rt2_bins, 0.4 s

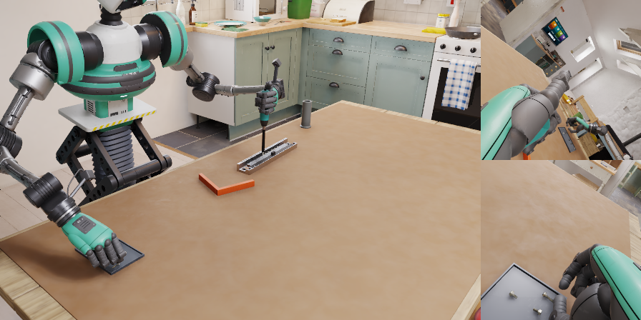R 558 -396 22, 8 23 -97, 98 15 12, 1, tips 17 36 107, 18 59 108, 6 43 74, -10 41 66, -21 39 60. L 409 261 245, -27 -96 4, -96 27 -2, 0, tips 65 -96 79, 22 -47 82, 5 -45 82, -11 -38 79, -29 -51 78. Base. Camera 1334 -843 658, -60 69 -41, 75 66 1

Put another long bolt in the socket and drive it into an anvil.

0 128 128 128 128 128 128 253 128 128 128 128 128 128 128 128 128 128 128 128 128 128 128 128 128 128 128 128 128 255 128 128 128 128 128 128 128 128 128 128 128 128 128 128 128 128 128 128
